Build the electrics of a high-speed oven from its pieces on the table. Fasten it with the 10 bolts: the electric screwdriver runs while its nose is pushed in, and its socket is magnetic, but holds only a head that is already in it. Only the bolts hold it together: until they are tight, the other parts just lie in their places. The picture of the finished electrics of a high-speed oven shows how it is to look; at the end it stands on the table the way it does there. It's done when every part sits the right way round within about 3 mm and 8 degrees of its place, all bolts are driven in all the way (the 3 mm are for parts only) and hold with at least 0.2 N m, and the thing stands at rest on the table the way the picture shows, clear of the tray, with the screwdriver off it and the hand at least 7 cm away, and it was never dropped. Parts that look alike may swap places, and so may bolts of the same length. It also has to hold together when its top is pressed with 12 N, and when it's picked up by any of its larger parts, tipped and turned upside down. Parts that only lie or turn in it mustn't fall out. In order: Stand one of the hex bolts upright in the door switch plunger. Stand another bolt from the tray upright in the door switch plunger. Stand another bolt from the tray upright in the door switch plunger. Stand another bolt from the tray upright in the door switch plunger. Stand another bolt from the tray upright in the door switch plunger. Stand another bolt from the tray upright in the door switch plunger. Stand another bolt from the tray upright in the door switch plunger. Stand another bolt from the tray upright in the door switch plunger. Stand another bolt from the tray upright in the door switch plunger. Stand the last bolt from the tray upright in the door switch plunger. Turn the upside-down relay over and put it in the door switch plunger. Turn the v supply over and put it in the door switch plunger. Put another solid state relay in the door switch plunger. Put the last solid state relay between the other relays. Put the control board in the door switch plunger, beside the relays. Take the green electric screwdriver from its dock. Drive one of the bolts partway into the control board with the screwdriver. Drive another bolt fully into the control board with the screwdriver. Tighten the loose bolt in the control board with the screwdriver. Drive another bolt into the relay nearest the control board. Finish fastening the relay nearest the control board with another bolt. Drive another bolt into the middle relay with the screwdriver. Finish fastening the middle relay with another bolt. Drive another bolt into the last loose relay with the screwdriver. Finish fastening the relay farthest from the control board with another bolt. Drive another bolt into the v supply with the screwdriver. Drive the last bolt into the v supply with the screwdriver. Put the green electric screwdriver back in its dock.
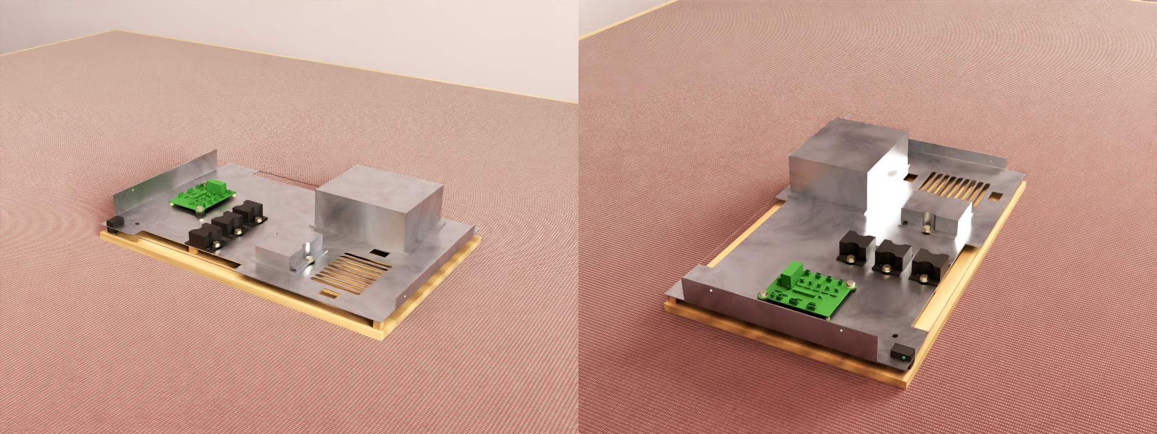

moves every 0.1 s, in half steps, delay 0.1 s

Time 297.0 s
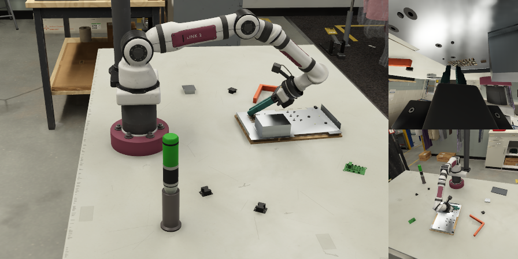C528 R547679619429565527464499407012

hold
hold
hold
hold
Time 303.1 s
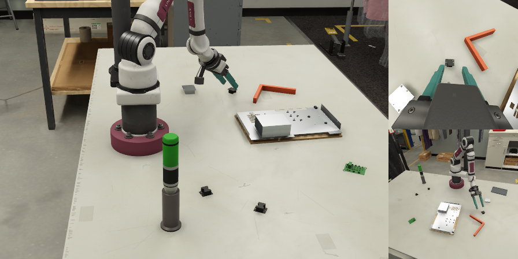C528 R534675665547572551573501431045

R503518514
R504512507
R504506503
hold
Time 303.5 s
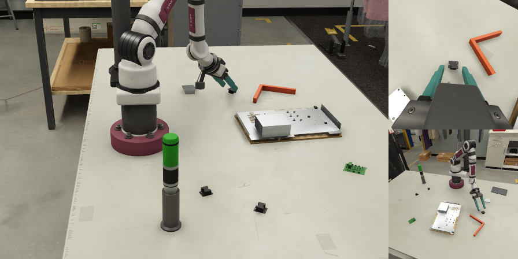C528 R534678668547571552574500433045

hold
hold
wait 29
R501500502500500500493
R502504504
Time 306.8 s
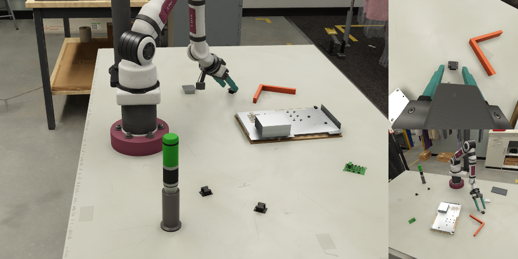C528 R535678668547571552574501433038

R504506504501500497500
R506510508
R507512510
R508512512
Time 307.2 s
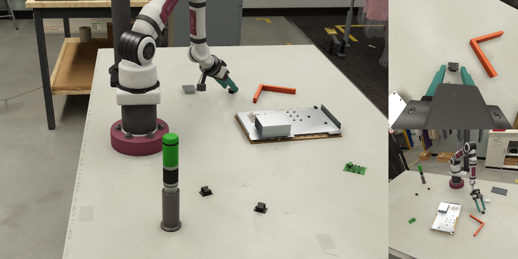C528 R536680670548570553574500433038

R507510510
R505508506
R504504503
hold
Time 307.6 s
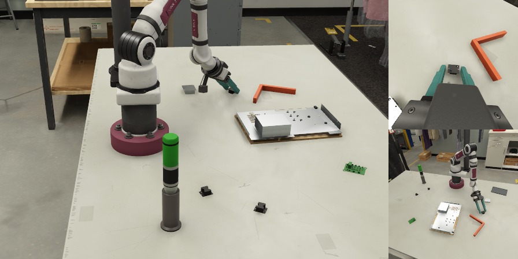C528 R537682671548570553574500433038

hold
R500500500500500500492
hold
hold
R500500500500500500492
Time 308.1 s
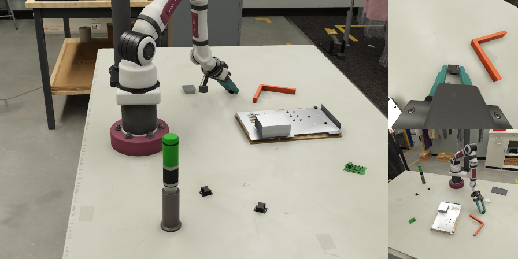C528 R537682671548570553574500433030

hold
hold
hold
R500500500500500500492
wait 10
R500496500
R502490499
R502484499500504504500
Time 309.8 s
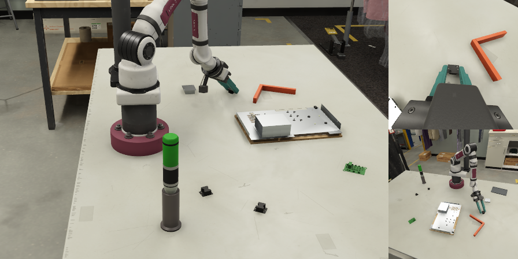C528 R537681671548570552574500433029

R501482497500508509500
R501482497498514514500
R501484497496518520500
R498486496496522524500
